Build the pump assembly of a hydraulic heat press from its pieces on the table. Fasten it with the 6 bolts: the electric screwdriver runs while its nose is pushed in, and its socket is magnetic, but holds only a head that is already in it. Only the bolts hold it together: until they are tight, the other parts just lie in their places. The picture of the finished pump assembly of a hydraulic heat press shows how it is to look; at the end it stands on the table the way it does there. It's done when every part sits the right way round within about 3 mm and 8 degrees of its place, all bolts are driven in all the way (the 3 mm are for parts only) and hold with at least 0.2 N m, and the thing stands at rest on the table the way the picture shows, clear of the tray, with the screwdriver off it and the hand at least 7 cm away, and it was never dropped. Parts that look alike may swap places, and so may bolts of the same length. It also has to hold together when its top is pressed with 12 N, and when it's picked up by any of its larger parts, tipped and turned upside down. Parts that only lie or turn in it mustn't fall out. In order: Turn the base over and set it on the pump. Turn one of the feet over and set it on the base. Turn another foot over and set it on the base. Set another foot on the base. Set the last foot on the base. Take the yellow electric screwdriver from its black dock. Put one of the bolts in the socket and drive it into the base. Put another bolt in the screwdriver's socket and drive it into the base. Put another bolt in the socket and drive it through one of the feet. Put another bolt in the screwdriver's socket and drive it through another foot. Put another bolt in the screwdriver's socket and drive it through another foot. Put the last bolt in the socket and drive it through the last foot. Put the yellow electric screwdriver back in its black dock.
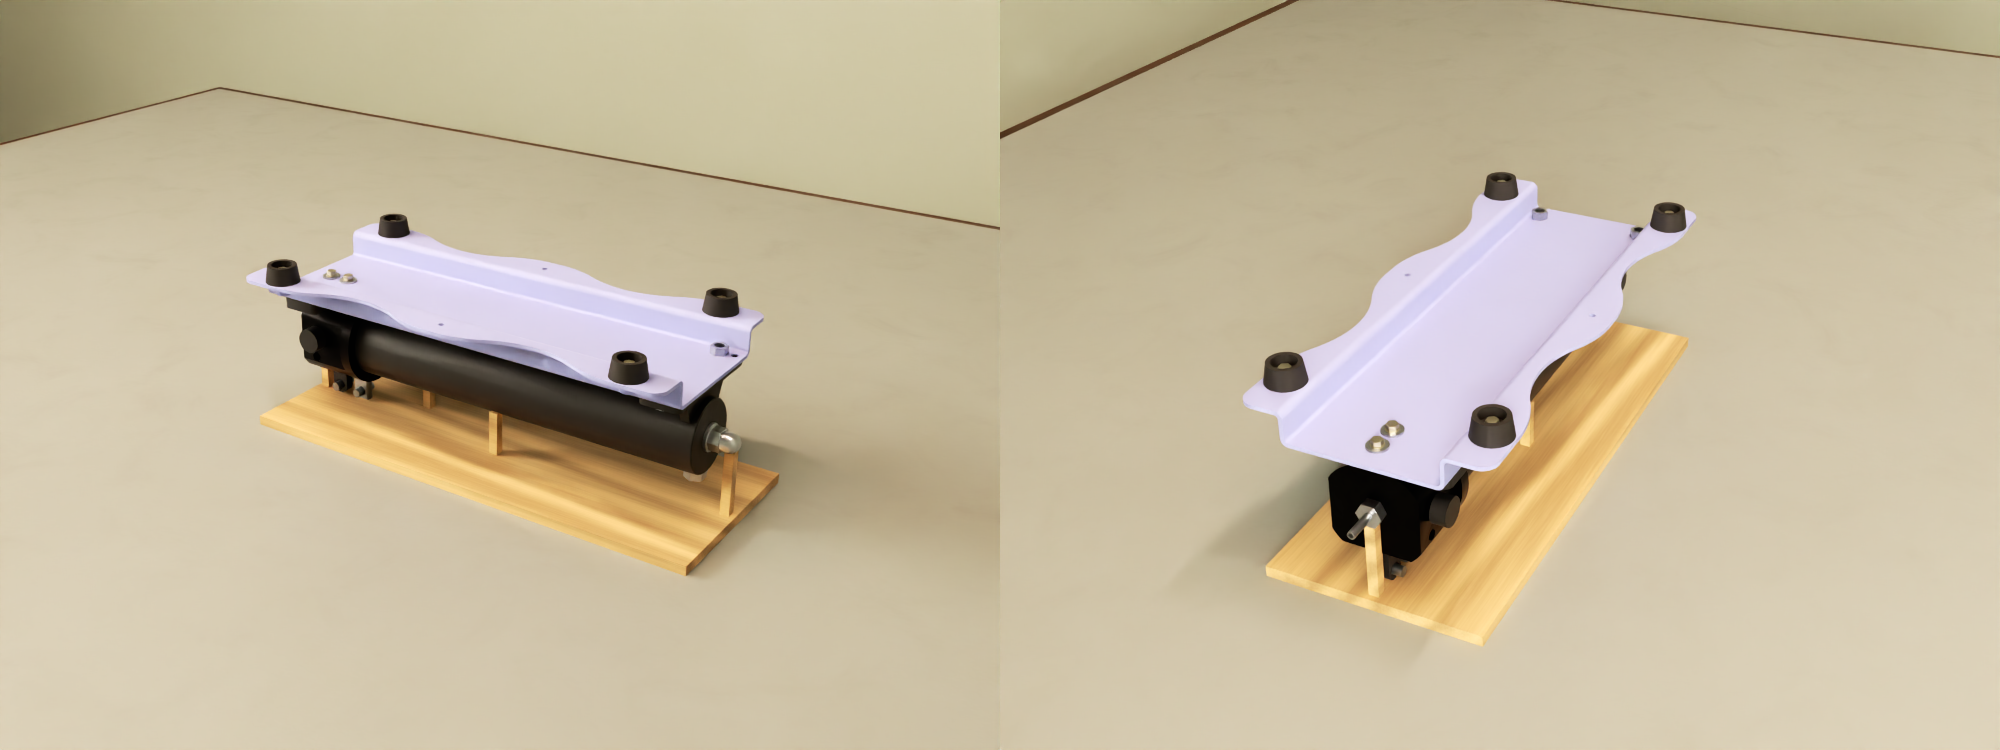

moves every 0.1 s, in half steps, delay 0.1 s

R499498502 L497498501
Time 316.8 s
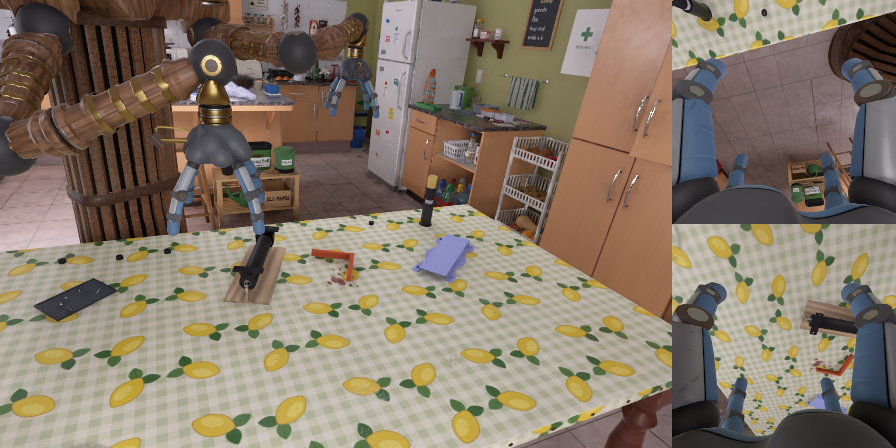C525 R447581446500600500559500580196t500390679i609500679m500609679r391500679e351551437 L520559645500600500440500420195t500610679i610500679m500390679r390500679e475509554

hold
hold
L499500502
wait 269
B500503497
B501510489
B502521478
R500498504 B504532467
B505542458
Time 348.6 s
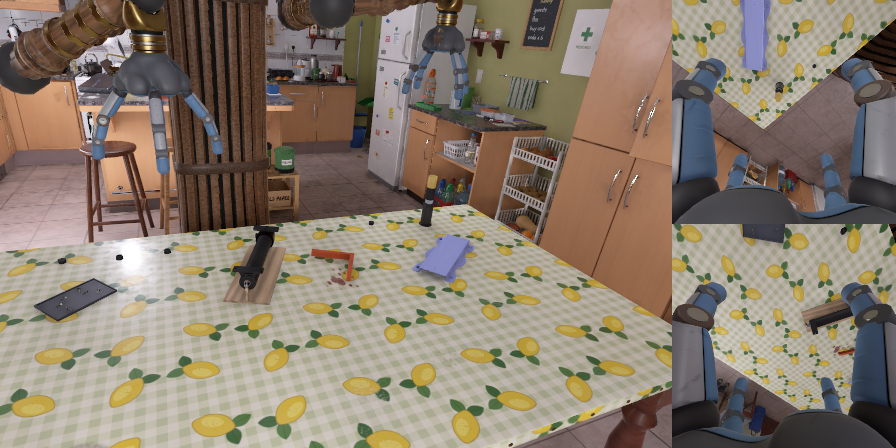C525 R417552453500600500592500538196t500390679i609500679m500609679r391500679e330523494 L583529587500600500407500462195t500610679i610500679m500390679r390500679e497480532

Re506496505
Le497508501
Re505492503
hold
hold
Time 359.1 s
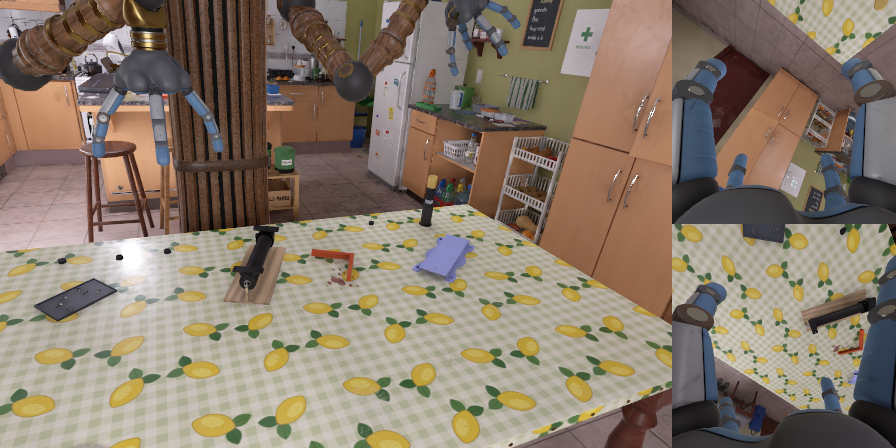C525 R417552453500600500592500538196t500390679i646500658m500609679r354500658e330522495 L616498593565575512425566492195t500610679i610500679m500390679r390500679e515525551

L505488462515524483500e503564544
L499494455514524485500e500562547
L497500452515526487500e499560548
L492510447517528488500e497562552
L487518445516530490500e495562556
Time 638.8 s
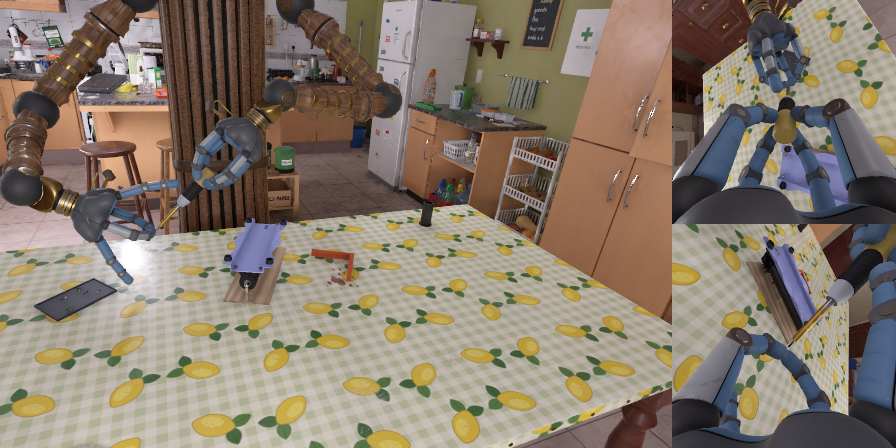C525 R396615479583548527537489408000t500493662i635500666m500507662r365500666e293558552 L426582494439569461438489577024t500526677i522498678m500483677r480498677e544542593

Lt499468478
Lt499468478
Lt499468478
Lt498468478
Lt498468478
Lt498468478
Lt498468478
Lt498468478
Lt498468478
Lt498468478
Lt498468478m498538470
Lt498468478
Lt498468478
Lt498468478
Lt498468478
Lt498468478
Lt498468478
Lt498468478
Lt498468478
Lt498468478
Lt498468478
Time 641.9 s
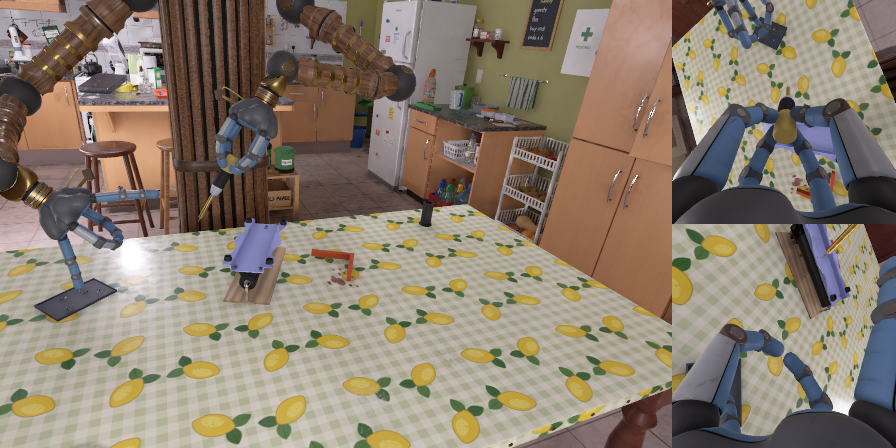C525 R377619472568569522537493407009t500486662i643500660m500514662r357500660e284548548 L440576510459586470435495576024t500526677i522498678m500483677r480498678e554527591

R450530484491504538500t500499500m500501500 L541480567518500467500t498468478e507432454
R448530488490502535500r496500497 L538480568518500467500t498468478
R449530486490504535500 L537484565518500467500t498467478
R452534485491504538500r498500498e494468471 L535488561518500467500t498467478r537501474e487446449
R455534487489504537500 L529506550518502473500t498467478
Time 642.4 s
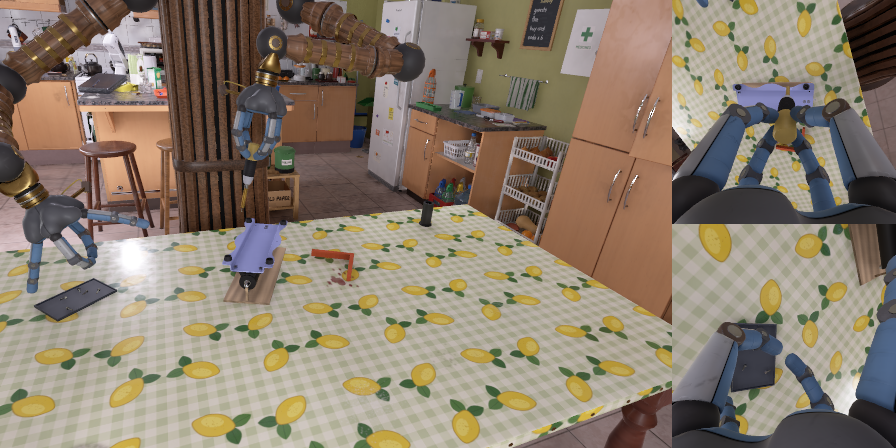C525 R362630466541590513535498406013t500484663i646500657m500516663r355500658e279539543 L451572528487598485435503576024t500526677i522498678m500483677r480498678e556511581

R455532487489504537500 L523532536514500480500t498467478
R454532489489504537500 L515548520508500488500t498467478
R455532487490504535500 L507550508t498467478e492516498
R465540490491504527500 L504540502t498467478m499538470
R478548494493502519500e523508480 L502526501t498467478
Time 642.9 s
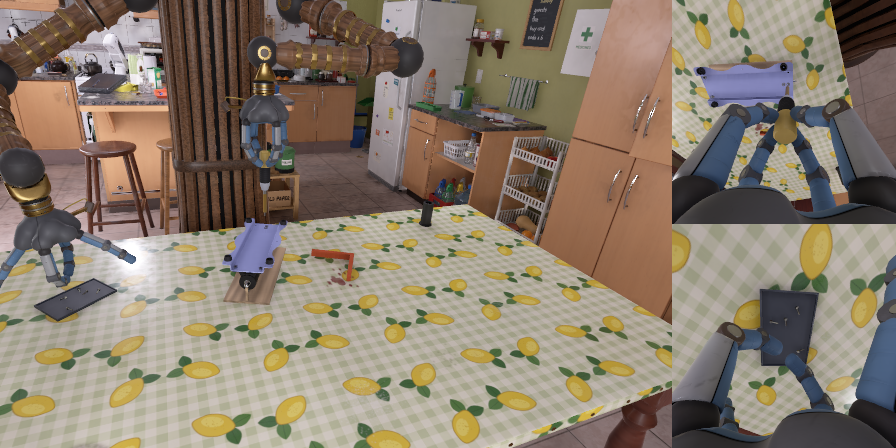C525 R347640462509600503532500405013t500484663i646500657m500516663r354500657e280534536 L457582536503600495436505577024t500526677i521498678m500483677r480499678e553509576

R490542497 L503514504t498467478
R498528499498500504500 L503506504t498467478
R501514503 L503502504t498467478
Lt498467478
Lt498467478
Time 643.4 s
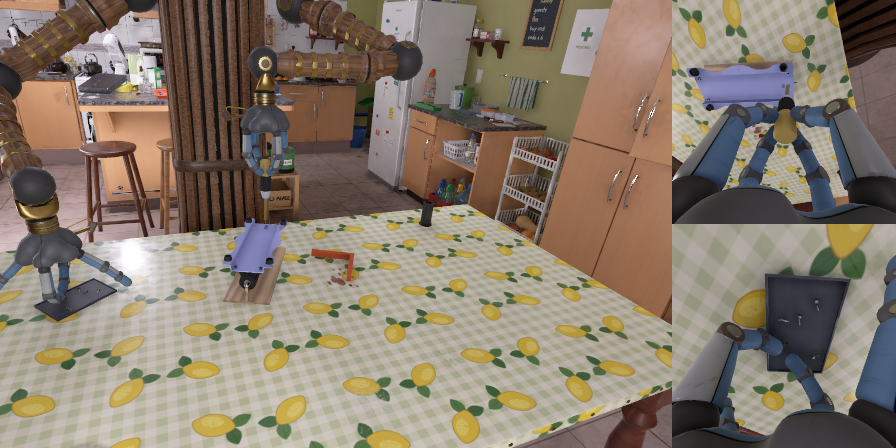C525 R344650460500600500531500405013t500484663i646500657m500516663r354500657e284537534 L457587536503600495436505577024t500526677i521498678m500483677r480498678e553511577

Lt498467478
Lt498467478
Lt498467478
R501498503 Lt498467478
Lt498467478
Lt498467478r537500474
Lt498467478
Lt498467478
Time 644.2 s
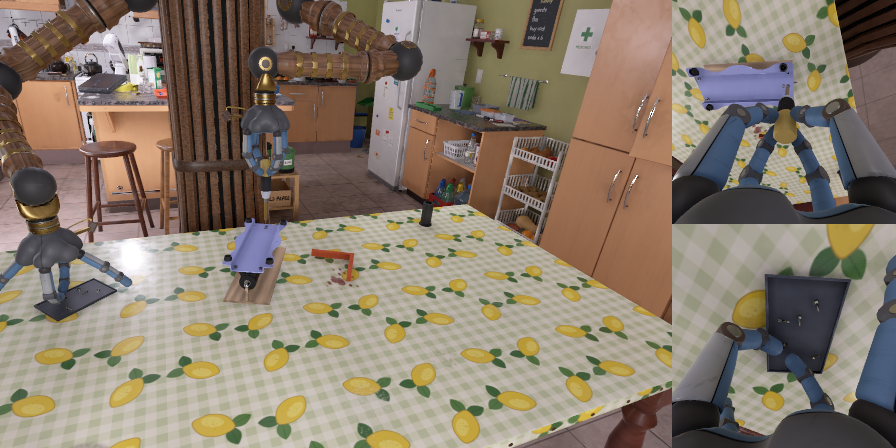C525 R344650460500600500531500405013t500484663i646500657m500516663r354500657e284537534 L457586536503600495436505577024t500526677i522498678m500483677r480498678e553511577

Lt498467478i462506472
Lt498467478
Lt498467477
Lt498467477
Lt498467477
Lt498467478
Lt498467478
Lt498467477
Lt498467477
Lt498467477
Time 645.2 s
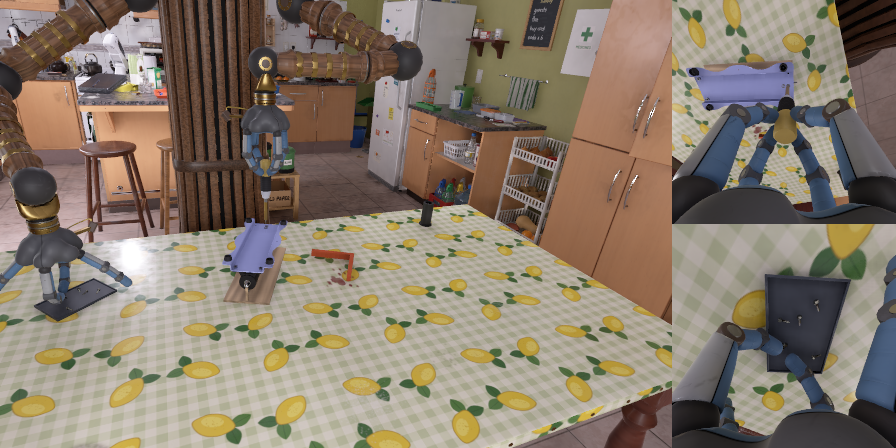C525 R344650460500600500531500405013t500484663i646500657m500516663r354500657e284537534 L457586536503600495436505577024t500526677i522498678m500483677r480498678e553511577

R501500503 L502500505t498467478
R501502503 L502506505t498467478
R501504503 L502506505t498467478
R499504502 L503504504t498467478r537501474
R499506502 L504504502t498467478
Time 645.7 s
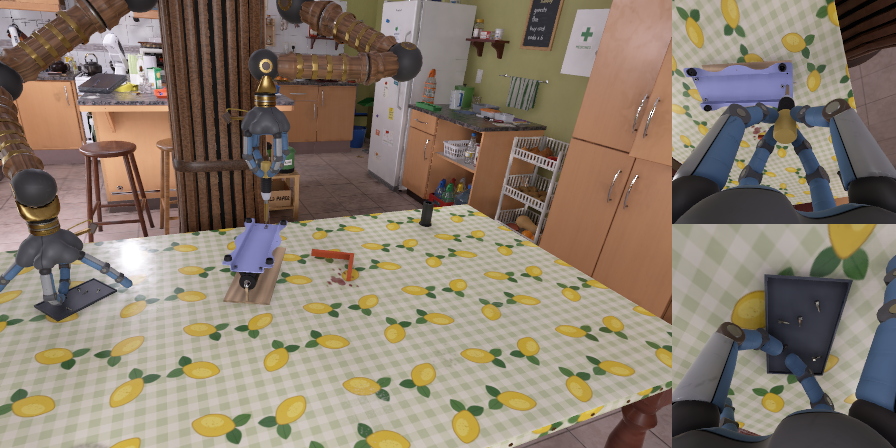C525 R344651460500600500531500405013t500484663i646500657m500516663r354500657e284537534 L457588536503600495436505577024t500526677i522498678m500483677r480498678e553512577

R500508504 L504504502t498467478
R500508504 L501502503t498467478
R501504503 Lt498467478i462506473
R501504503 Lt498467478
Lt498467478
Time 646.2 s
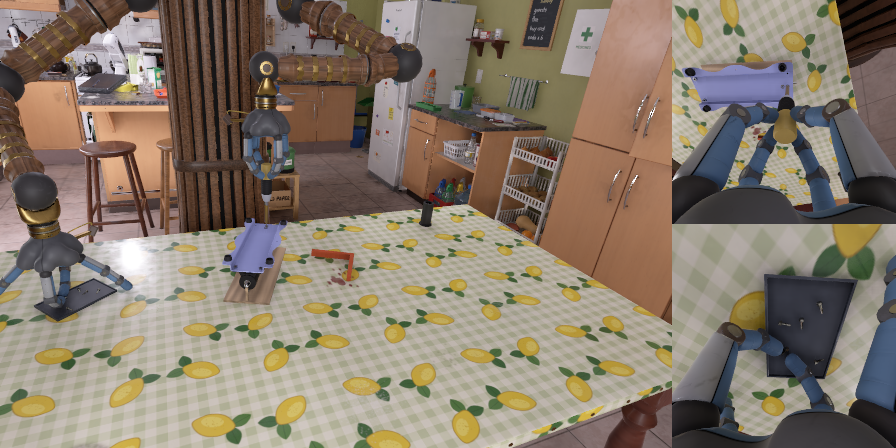C525 R344653460500600500531500405012t500484662i646500657m500516663r354500657e285538534 L458589536503600495436505577024t500526677i522498678m500483677r480498678e553512578

Lt498467478
Rt500499502 Lt498467478
Lt498467478
Rt500498502 L501498503t498467478
Rm500501501 L501500503t498467478
Rt500497502 L500504504t498467478
L500506504t498467478
R500502504t500497503 L501506503t498467478
Rm500501502 Lt498467478
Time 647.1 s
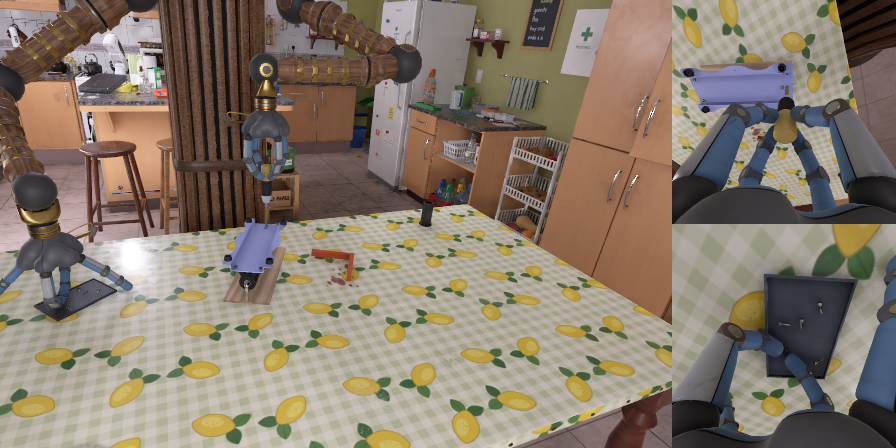C525 R344653460500600500531500405012t500485662i646500657m500516662r354500657e285538534 L457590537503600495436505577024t500526677i522498678m500483677r480498678e553513578

Lt498467478
Lt498467478
Rt500496503m500502501 Lt498467477
Lt498467477
Lt498467477
Lt498467477m500538470
Lt498467477
Rm500502502 Lt498467477
Rt500495504 Lt498467477m499538470
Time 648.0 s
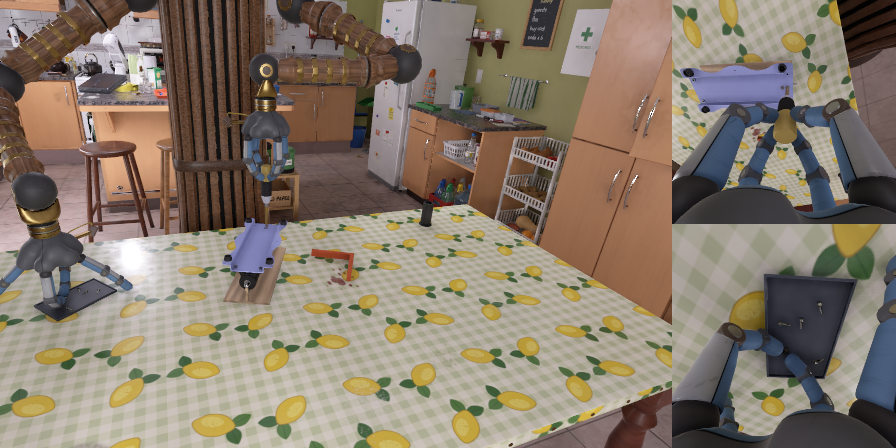C525 R344653460500600500531500405012t500485663i646500657m500516663r354500657e285538534 L458591536503600495436505577024t500526677i522498678m500483677r480498678e553513578

Lt498467477
Lt498467477
Rt500500502m500498501 Lt498467477
Rt500504501m500495500 L500504504t498467477
Rt500505500m500495500 L500508504t498467477
Rt500505500m500495500 L501510503t498467477
Rt500505500m500495500 L502510501t498467477
Rm500496501 Lt498467478
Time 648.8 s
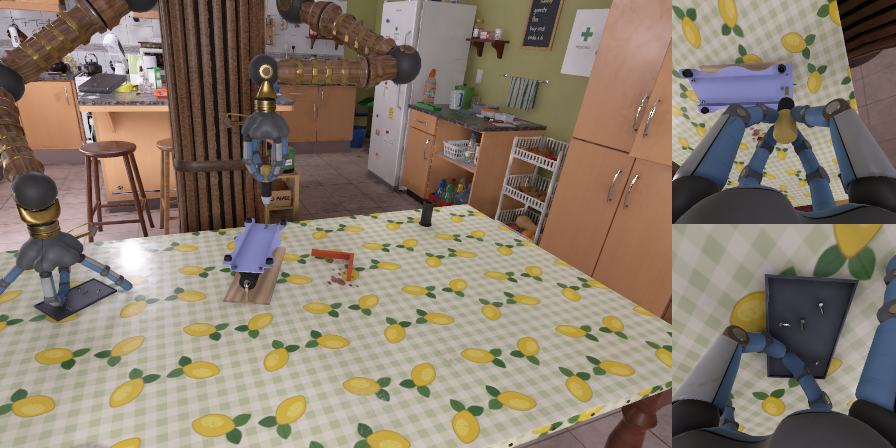C525 R344653460500600500531500405001t500490662i646500657m500510662r354500657e285538534 L457591537503600495436505577023t500526677i522498678m500483677r480498678e552514578

Rt500501500i499500502m500498499r502500502 Lt498467478
Rt500500499i497500503r505500505 Lt498467478
Ri494500505r506500505 Lt498467478
R501496503i493500506r504500503 Lt498467478
R501490503i493500505r501500501 Lt498467478
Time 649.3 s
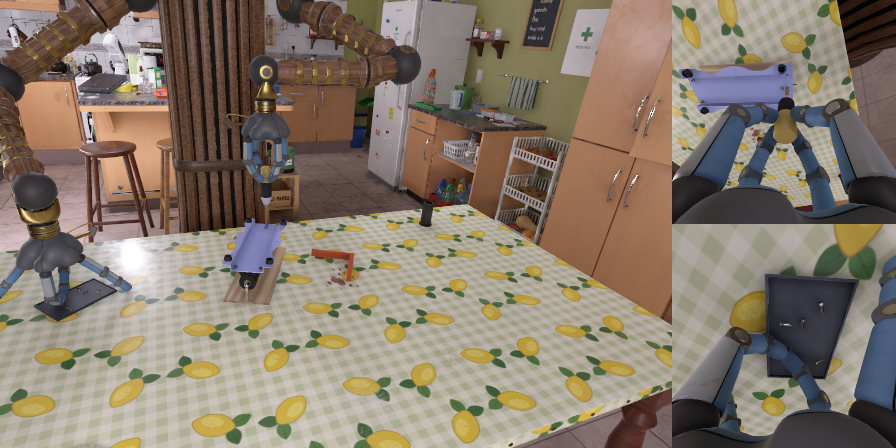C525 R344653460500600500531500405000t500492662i643500660m500508662r359500662e285538534 L457592536503600495436505577023t500526677i522498678m500483677r480498678e552514578

R503480504i495500504 Lt497467478
R503474504 Lt497467478
R501476503r499500499 Lt497467478
R498484504i499500501 Lt497467478
R499490502 Lt497467478i463506474
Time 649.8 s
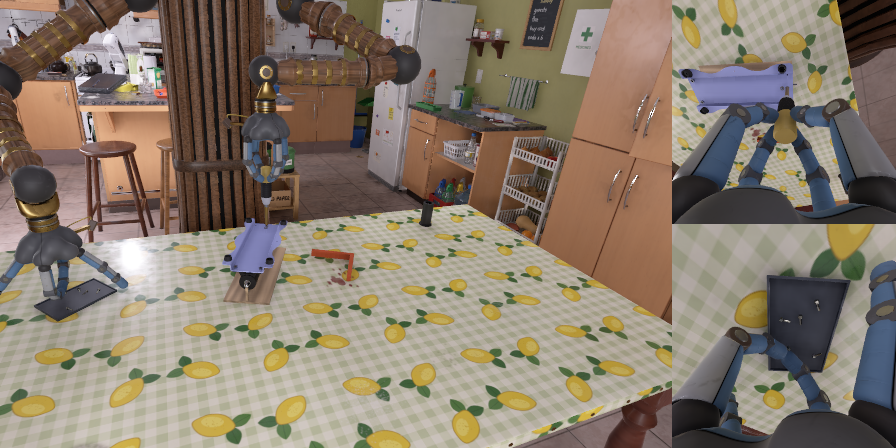C525 R344649460500600500531500405000t500492662i636500666m500508662r360500663e283536535 L457592536503600495436505577023t500526677i522498678m500483677r480498678e552514578

Rr501500501 Lt497467478
Rr502500501 Lt497467478
Rr501500501 Lt497467478
R501498503 L503504504t497467478
Rr501500501 Lt497467478
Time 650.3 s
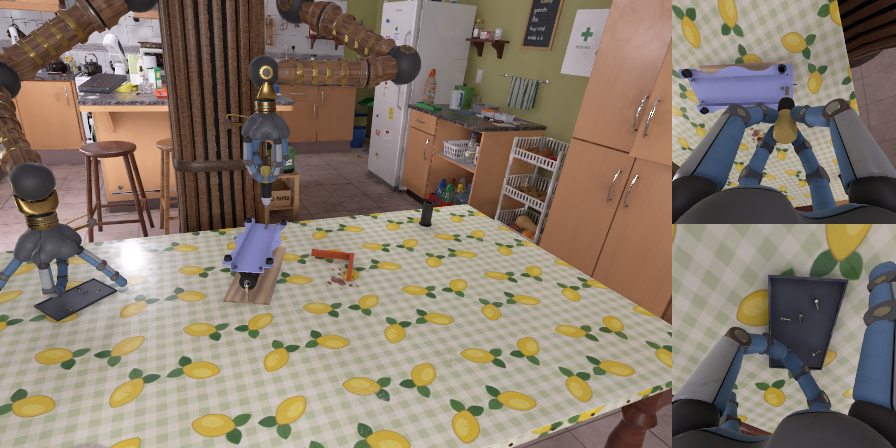C525 R344648460500600500531500405000t500492662i635500666m500508662r362500664e282536535 L457592536503600495436505577024t500526677i522498678m500483677r480498678e552514578

Rr499500499 Lt497467478
Lt497467478
Lt497467478
Rr501500500 Lt497467477m499537471
Rr502500501 Lt497467477
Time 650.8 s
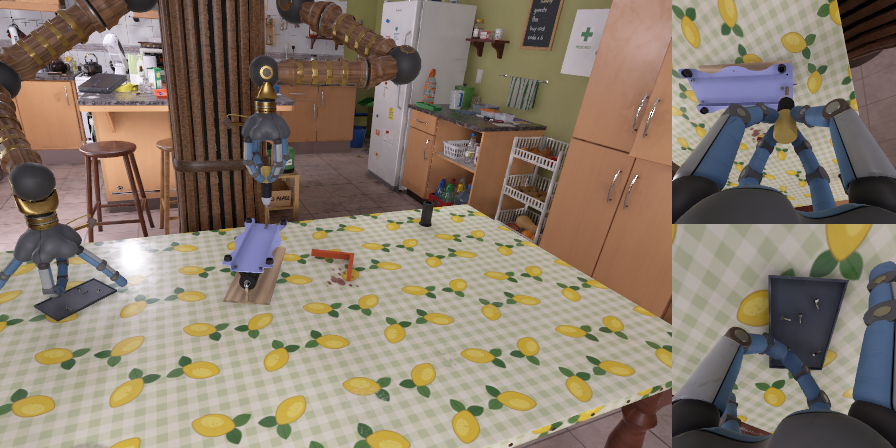C525 R344648460500600500531500405000t500492662i635500666m500508662r361500663e282536535 L457592537503600495436505577024t500526677i522498678m500483677r480498678e553514578

Rr504500502 Lt497467477
Lt497467478
Lt497467478
Rr500500501 Lt497467478
Lt497467477
